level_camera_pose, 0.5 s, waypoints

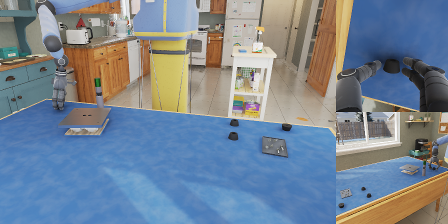R -644 493 1329, -17 98 -4, 15 -1 -99, 55, tips 0 -40 177, 15 38 178, -15 38 178. Base. Camera 522, 0 38 93, 100 0 0
R339623582483598496515499401055t500500500i500500500m500500500 B500500500

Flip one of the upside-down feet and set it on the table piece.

R340623582475597496515500401055
